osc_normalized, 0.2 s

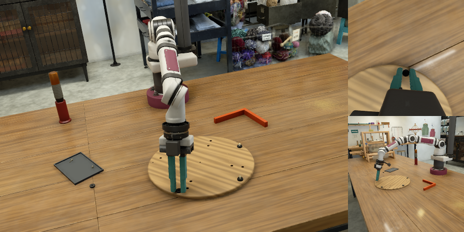R 607 -123 26, 23 -12 -97, -51 -86 -1, 15. Camera 1395 -280 634, -88 19 -45, 25 96 -10

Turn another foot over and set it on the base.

[0.000, 0.000, 0.000, 0.000, 0.000, 0.000, 0.68]
